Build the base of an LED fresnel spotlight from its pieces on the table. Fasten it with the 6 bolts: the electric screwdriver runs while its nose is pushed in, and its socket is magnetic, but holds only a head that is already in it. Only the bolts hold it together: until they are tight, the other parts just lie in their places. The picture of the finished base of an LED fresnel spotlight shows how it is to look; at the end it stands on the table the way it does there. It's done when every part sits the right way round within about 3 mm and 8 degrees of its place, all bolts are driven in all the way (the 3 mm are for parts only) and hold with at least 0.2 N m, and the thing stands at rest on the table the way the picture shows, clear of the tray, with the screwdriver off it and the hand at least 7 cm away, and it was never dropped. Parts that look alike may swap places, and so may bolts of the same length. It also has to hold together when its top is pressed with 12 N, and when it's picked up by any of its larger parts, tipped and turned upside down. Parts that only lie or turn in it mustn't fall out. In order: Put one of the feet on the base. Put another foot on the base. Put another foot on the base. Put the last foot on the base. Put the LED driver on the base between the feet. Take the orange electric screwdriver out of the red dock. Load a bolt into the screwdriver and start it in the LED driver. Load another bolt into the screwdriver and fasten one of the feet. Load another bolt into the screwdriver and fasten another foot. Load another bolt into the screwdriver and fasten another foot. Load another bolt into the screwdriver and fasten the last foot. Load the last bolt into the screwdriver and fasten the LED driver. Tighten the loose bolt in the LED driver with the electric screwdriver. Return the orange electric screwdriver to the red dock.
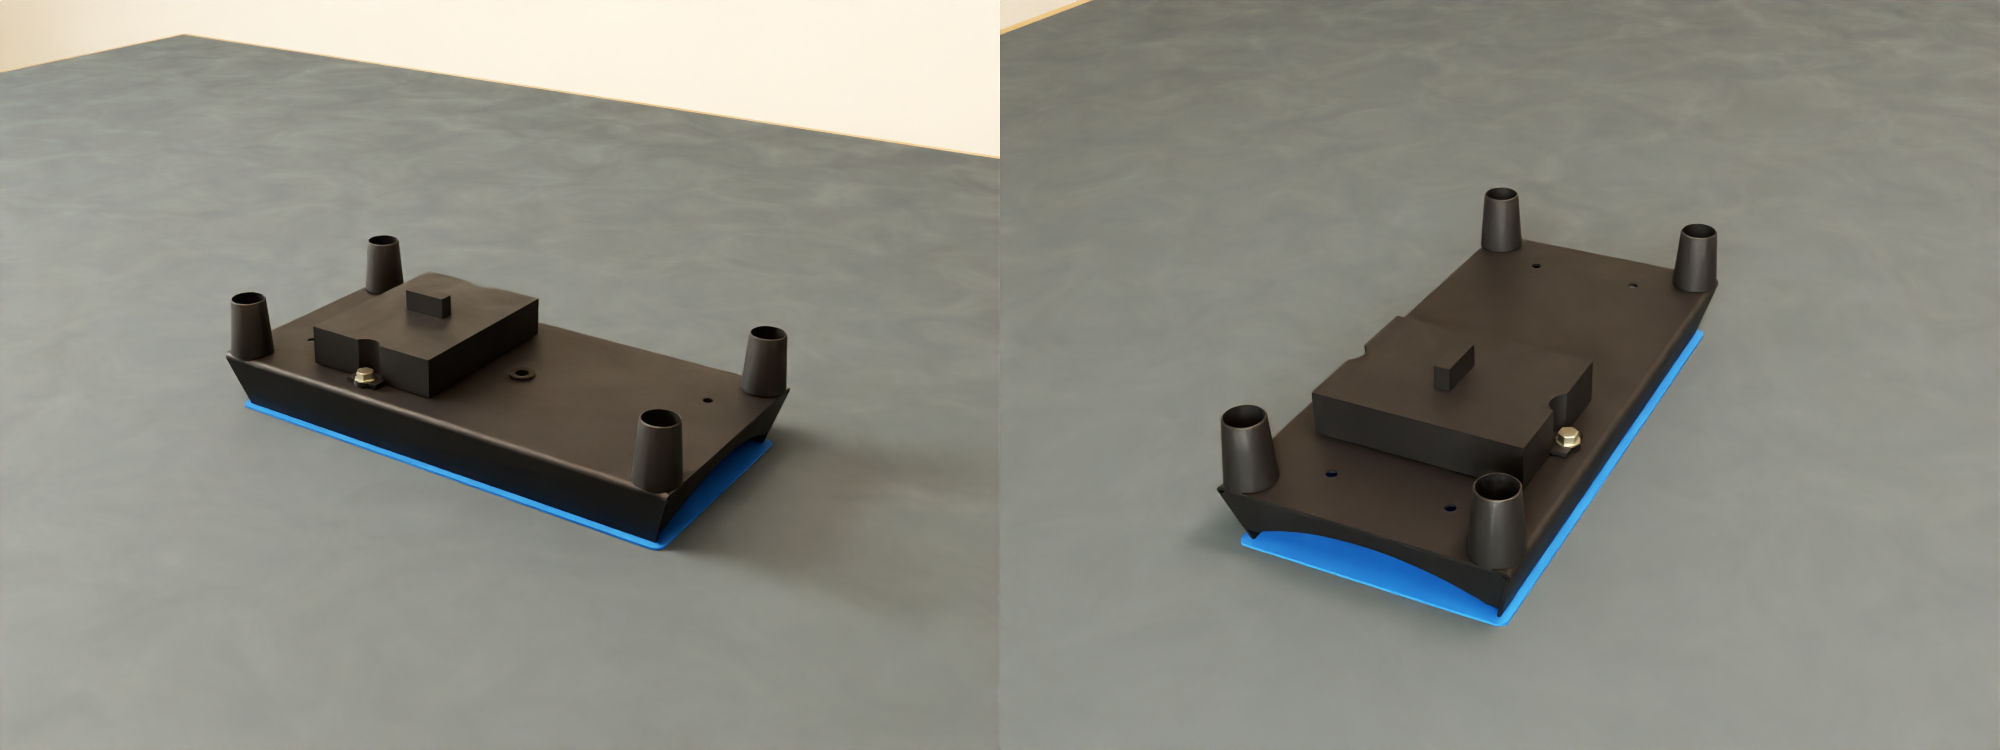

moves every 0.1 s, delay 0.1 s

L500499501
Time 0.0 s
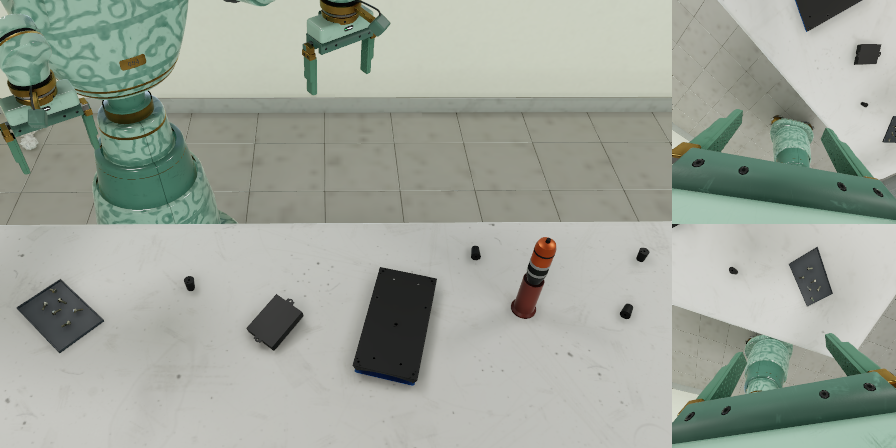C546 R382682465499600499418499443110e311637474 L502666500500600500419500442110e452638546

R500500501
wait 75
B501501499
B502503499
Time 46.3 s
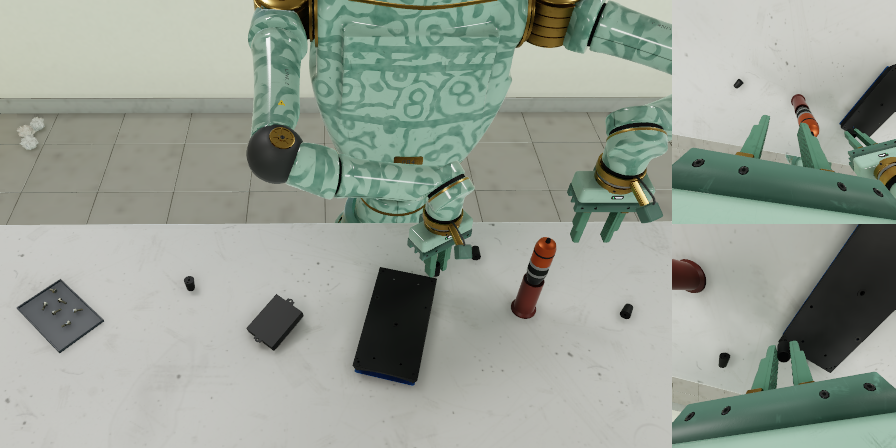C546 R550736447503600500415503447017e478661444 L606695431500600500400500499040e663643476

R500514500
R500512501499500501500
R499509501
R500505501
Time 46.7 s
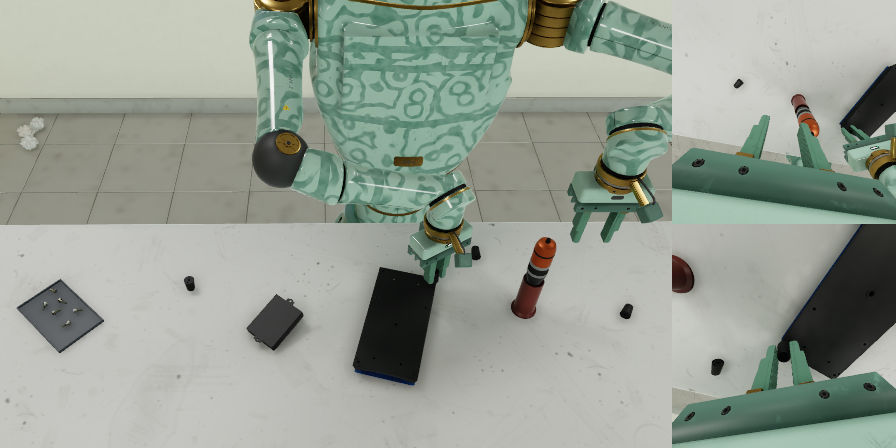C546 R550742447501600500415501447017e480664445 L606695431500600500400500499040e663643476

hold
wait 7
R499503501
hold
R498502501
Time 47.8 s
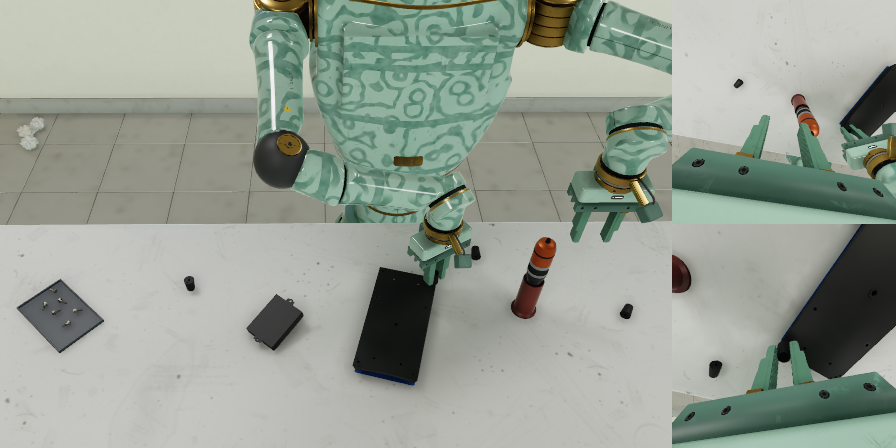C546 R550742447501600499415500447017e480665445 L606695431500600500400500499040e663643476

R498502502
hold
hold
hold
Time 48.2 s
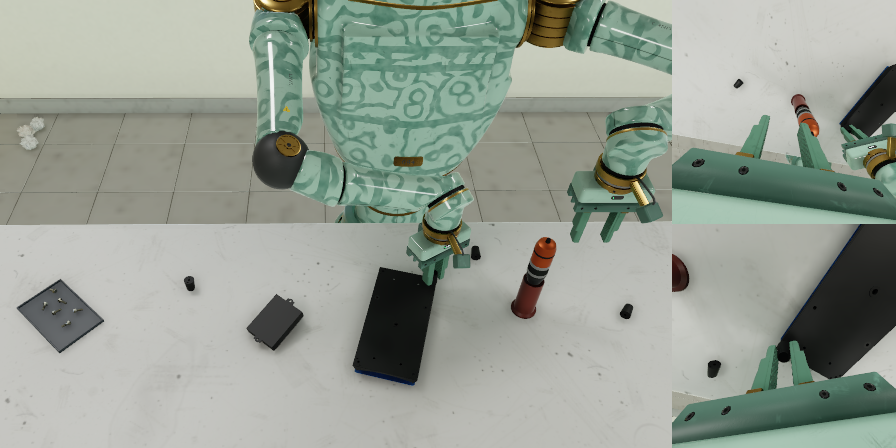C546 R549743447501600499415500447017e480665445 L606695431500600500400500499040e663643476

R499500500
hold
hold
hold
R500500501
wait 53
R500500500500500500515
hold
hold
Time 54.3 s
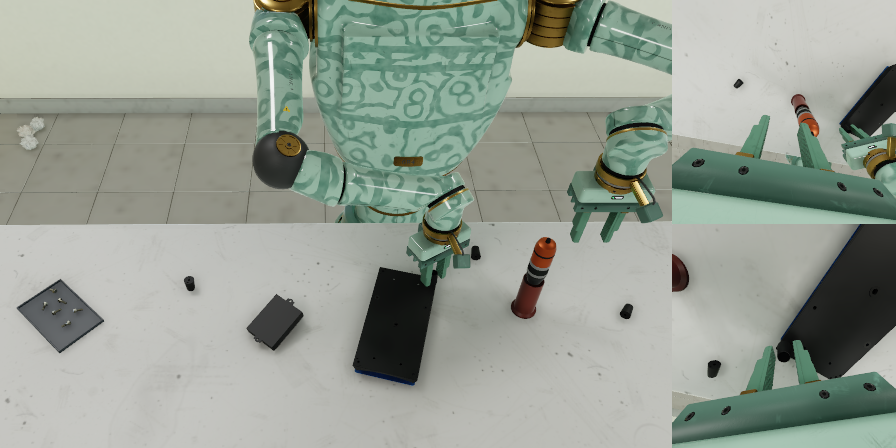C546 R549743447501600499415500447033e480665445 L606695431500600500400500499040e663643476

hold
R500496500
R499488500
R494481500500501500500
R484479501500502500500
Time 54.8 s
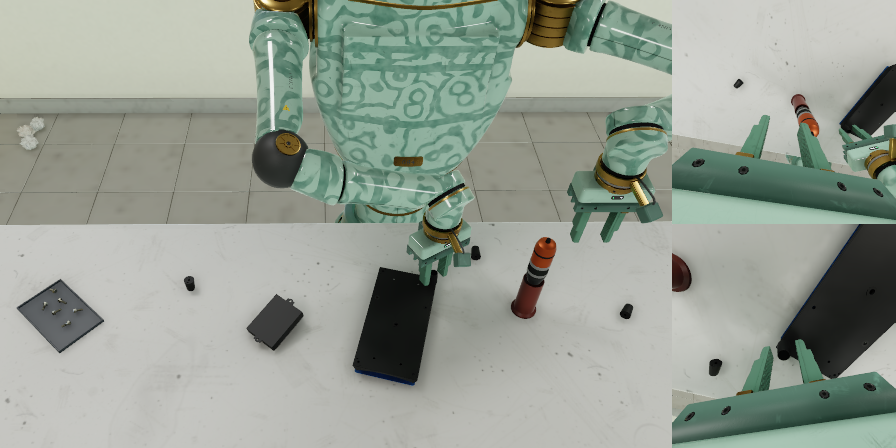C546 R549741447501600499415500447032e480663444 L606695431500600500400500499040e663643476

R471483501500504500504
R459492501501505500500
R452498502501506501500
R450498501500507501500
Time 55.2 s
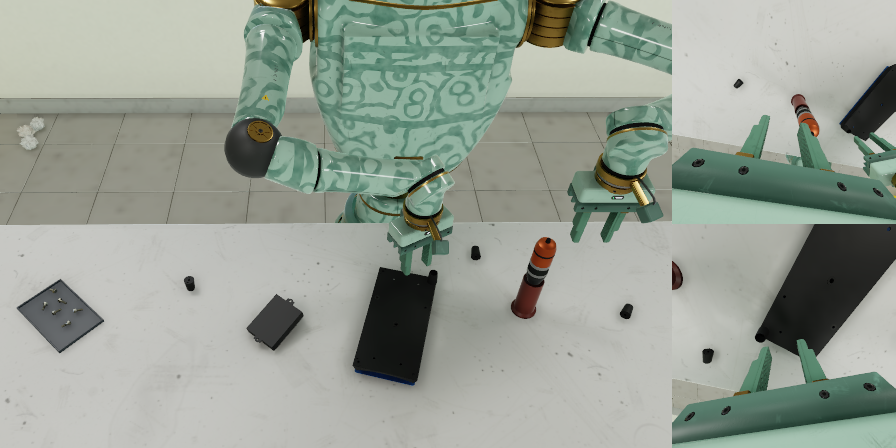C546 R537734447501600499412501452036e467658444 L606695431500600500400500499040e663643476

R450497501500506501500
R449498501501506501500
R449498500501506500500
R448497500500506500500
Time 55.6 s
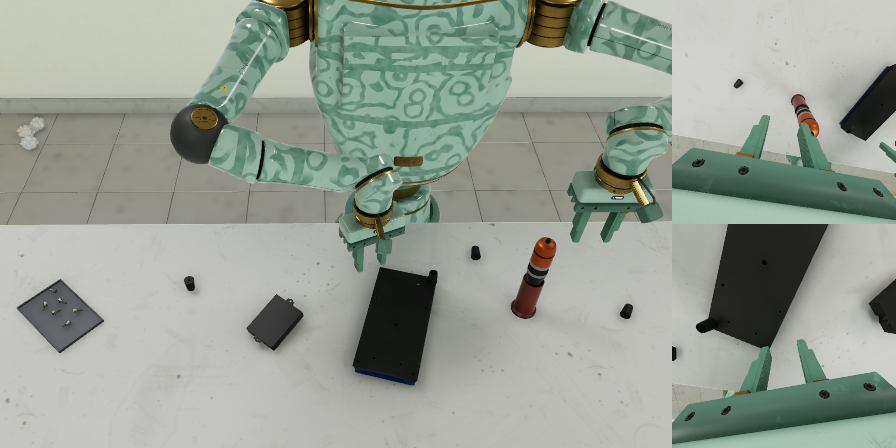C546 R515733448501600499408500461036e446654449 L606695431500600500400500499040e663643476

R449497502500507501500
R451498502500507501500
R451498502500506501500
R450497503501506501500
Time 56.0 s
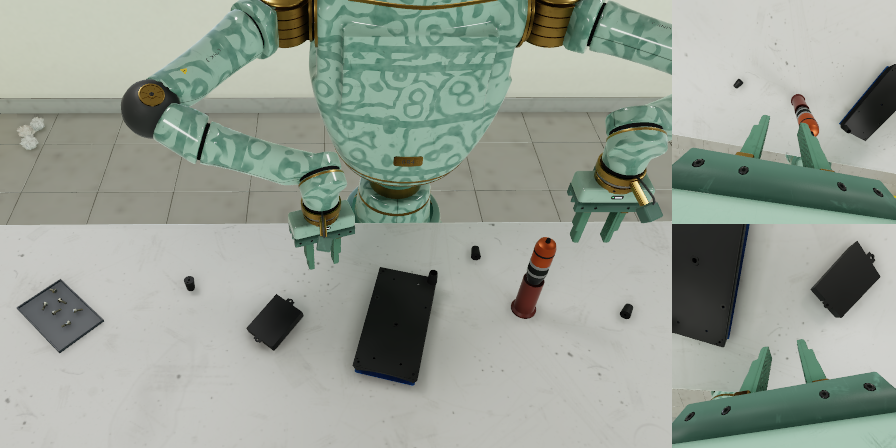C546 R493731448501600499404501470036e426652462 L606695431500600500400500499040e663643476

R450497502501506501504
R450498501500506501500
R451498501500507501500
R452497500500507501500
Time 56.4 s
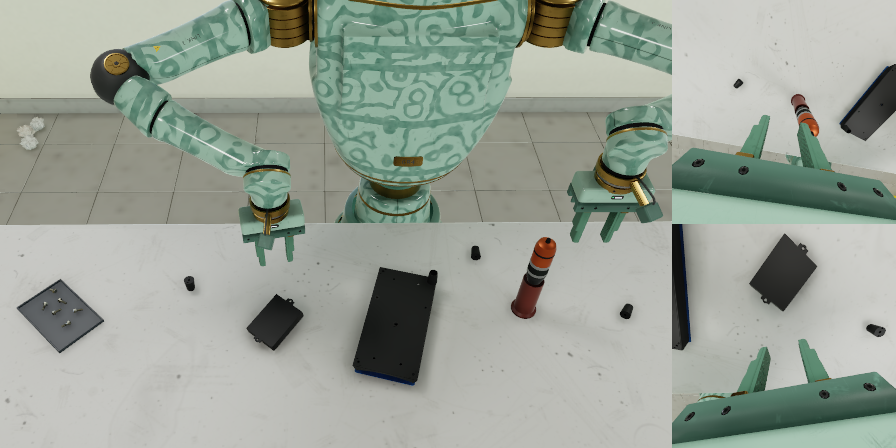C546 R471730449500600500402500479040e411649480 L606695431500600500400500499040e663643476

R450497499500506501500
R449497500500506501500
R451499502500506501500
R454504502500506501500
